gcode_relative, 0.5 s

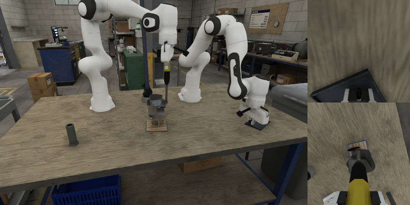R 434 30 1135, 0 0 -100, 90 -43 0, 30. L 527 549 781, 0 0 -100, -100 1 0, 6. Camera 1310 -239 1325, -89 20 -40, 22 98 -1

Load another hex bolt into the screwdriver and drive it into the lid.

T1 G91 G1 X0.0 Y0.1 Z0.0 A0.0 B0.0 C0.0 S0.0
T2 G91 G1 X-0.3 Y1.1 Z-0.6 A-0.1 B0.0 C0.3 S9.7
